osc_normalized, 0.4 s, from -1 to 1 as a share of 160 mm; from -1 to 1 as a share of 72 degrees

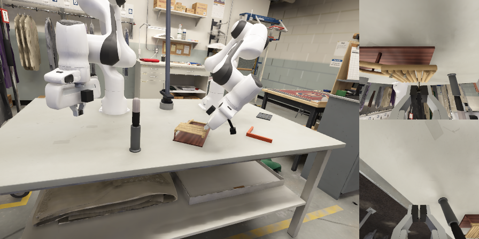R 577 -506 171, 0 1 -100, -80 60 1, 3. L 578 13 96, -36 -45 -81, 79 -62 -1, 6. Camera 1292 -425 406, -87 36 -33, 35 93 10

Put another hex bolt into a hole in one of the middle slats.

[0.000, 0.000, 0.000, 0.000, 0.000, 0.000, 0.84, -0.002, -0.002, -0.055, 0.000, 0.000, 0.000, 0.87]
